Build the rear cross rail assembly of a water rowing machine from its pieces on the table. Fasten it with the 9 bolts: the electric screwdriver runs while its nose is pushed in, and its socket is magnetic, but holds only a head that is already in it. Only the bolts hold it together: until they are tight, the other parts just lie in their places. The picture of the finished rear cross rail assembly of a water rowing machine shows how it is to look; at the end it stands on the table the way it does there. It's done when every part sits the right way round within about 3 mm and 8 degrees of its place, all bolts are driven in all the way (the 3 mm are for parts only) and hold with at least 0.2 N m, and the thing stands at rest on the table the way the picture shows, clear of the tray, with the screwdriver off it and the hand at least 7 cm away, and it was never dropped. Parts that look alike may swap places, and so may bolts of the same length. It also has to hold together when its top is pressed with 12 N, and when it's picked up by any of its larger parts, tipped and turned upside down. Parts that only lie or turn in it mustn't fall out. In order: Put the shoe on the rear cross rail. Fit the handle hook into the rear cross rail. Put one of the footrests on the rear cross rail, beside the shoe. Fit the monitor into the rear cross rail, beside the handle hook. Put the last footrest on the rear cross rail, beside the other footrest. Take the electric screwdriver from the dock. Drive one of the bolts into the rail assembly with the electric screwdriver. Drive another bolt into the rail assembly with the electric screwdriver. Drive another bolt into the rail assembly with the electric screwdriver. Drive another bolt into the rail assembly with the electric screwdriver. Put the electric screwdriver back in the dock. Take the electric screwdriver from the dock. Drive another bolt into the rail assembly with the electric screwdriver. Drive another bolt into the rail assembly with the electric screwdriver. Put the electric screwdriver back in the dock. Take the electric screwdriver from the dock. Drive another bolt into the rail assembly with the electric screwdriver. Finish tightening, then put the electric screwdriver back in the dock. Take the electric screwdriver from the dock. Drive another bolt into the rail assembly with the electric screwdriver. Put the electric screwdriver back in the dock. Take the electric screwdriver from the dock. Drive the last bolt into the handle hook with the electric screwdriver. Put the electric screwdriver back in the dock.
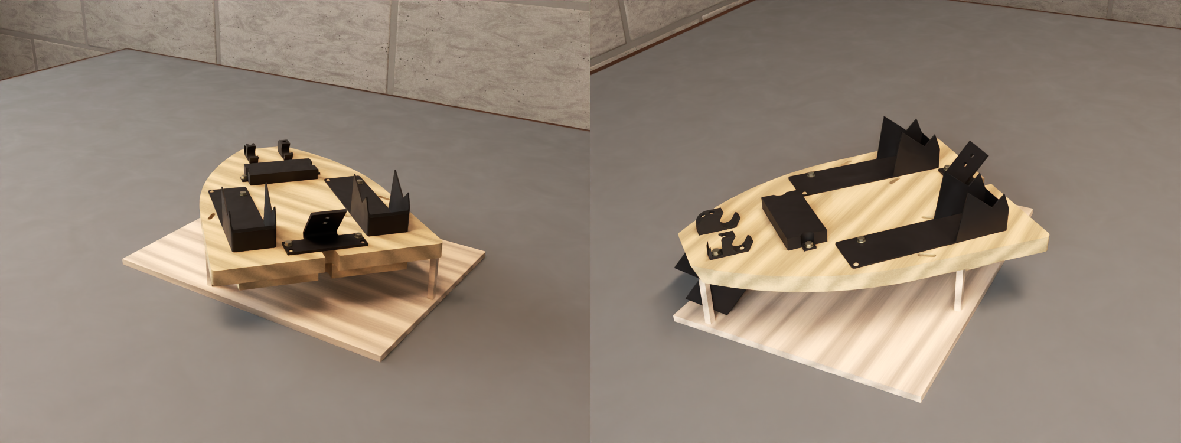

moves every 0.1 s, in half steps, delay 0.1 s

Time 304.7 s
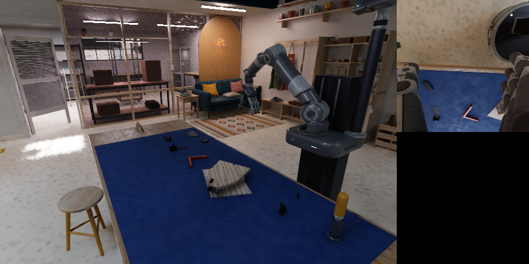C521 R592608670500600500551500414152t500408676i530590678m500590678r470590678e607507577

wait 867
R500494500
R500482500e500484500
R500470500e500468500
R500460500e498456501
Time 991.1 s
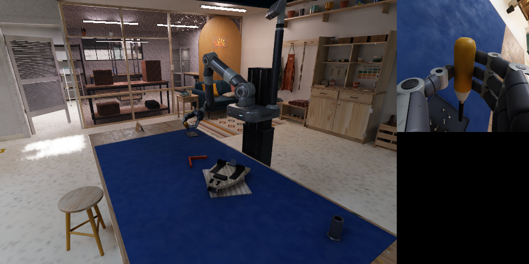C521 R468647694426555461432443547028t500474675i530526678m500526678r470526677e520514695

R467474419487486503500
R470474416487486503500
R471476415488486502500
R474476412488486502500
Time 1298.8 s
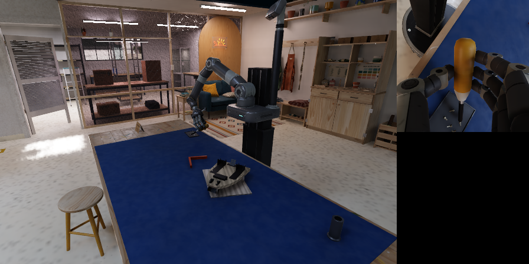C521 R502656705535576446448468421028t500474675i530526678m500526678r470525678e526523708

R493502504
R493500504
R490500503
R490498503
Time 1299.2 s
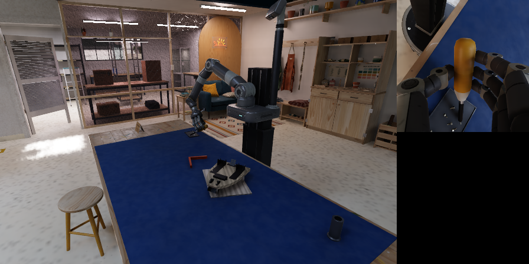C521 R501658706535576446448468421028t500474675i530526678m500526678r470525678e525525708

R488498505
R488500505
R490500503
R491498502
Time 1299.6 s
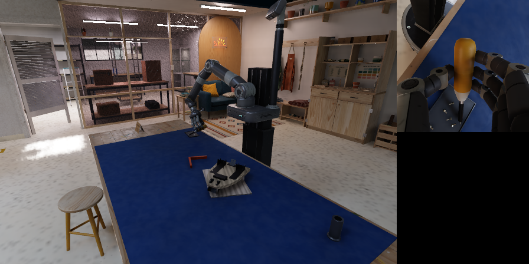C521 R498658707535576446448468421028t500474675i530526678m500526678r470525678e523527708

R493498501500502500500
R491498492500512500500
R490498482500522500500
R488498476500530500500
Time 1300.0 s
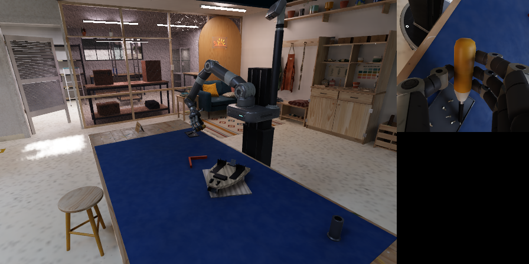C521 R496658706533577445445468423028t500474675i530526678m500526678r470525678e524527708

R486498473500534500500
R481498474500536500500
R480498475500536500500
R482498481500530500500
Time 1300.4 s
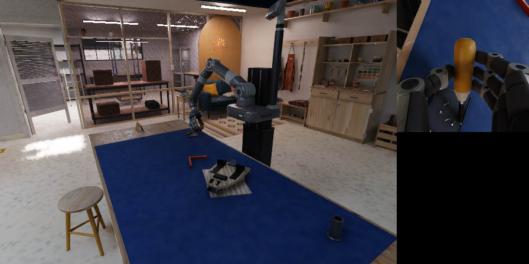C521 R492658700516577438426468441028t500474675i530526678m500526678r470525678e528523709

R485498489500522500500
R489498499498512501500
R494498508
R495500512
